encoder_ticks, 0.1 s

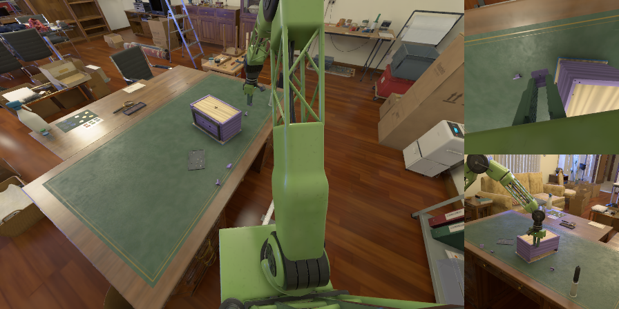R joints 0 39 95 0 46 -61, 891 0 181, 0 -1 -100, -88 48 0, 17. Torso joints 580. Base. Head -5 50. Camera 17 188 737, 64 -6 -77, -9 -100 0
2047,2488,3134,2045,2567,1354,17,580,0,0,2048,1991,2618

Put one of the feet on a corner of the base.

2020,2470,3159,2052,2560,1477,0,580,0,0,2048,1990,2618
